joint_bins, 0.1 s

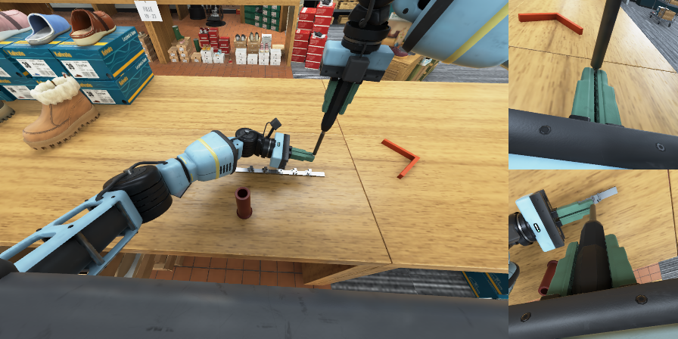R joints 133 29 -86 79 -80 102 62, 575 -165 1023, -2 1 -100, -17 -99 -1, 27. L joints 92 4 -77 50 -31 51 -97, 575 -154 846, -11 -98 -14, -99 11 0, 2. Torso joints 366. Base. Camera 203 4 1259, 60 3 -80, 5 -100 0

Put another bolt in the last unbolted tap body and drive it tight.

128 128 128 128 128 128 128 0 126 127 130 126 129 130 125 0 128 128 128 128
